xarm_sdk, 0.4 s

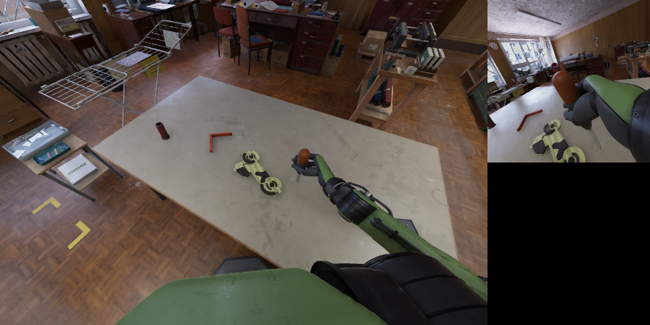R 442 -218 983, 51 64 -57, 85 -46 24, 2, tips 14 45 122, 23 62 123, 6 61 123, -10 45 58. Base. Head -5 54. Camera 123 -7 1459, 59 -5 -81, -9 -100 0
arm.set_servo_cartesian([442.0, -218.2, 982.7, 157.0, -51.9, 80.0])
arm.set_gripper_position(14)
arm.move_thumb(14.2, 44.9, 122.0)
arm.move_index(23.3, 62.5, 123.5)
arm.move_middle(5.9, 60.5, 123.2)
arm.move_ring(-10.3, 45.1, 58.2)
base.move(0.0, 0.0, 0.0)
head.move(-4.9, 53.9)

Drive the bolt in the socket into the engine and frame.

arm.set_servo_cartesian([435.3, -204.6, 992.0, 154.4, -52.1, 85.9])
arm.set_gripper_position(0)
arm.move_thumb(12.0, 64.1, 113.0)
arm.move_index(22.5, 57.2, 122.1)
arm.move_middle(5.9, 51.7, 118.5)
arm.move_ring(-10.2, 43.3, 58.0)
base.move(0.0, 0.0, 6.4)
